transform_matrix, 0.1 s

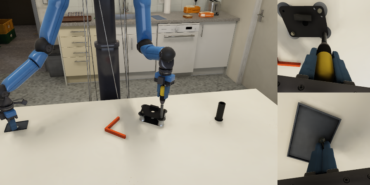R 392 -547 19, 0 0 -100, 79 61 0, 5. L 469 267 198, 6 -6 -100, 70 71 0, 30. Base. Camera 1479 -25 802, -86 14 -49, 16 99 1
right matrix: -0.615 0.789 -0.001 0.392 0.789 0.615 0.001 -0.547 0.001 0.000 -1.000 0.019; gripper: 0.005
left matrix: -0.711 0.700 0.064 0.469 0.697 0.714 -0.062 0.267 -0.089 0.001 -0.996 0.198; gripper: 0.030
base: 0.000 0.000 0.000

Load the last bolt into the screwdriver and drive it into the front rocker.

right matrix: -0.614 0.789 -0.004 0.393 0.789 0.614 0.001 -0.546 0.003 -0.002 -1.000 0.019; gripper: 0.000
left matrix: -0.712 0.700 0.060 0.468 0.697 0.714 -0.061 0.267 -0.085 -0.002 -0.996 0.193; gripper: 0.000
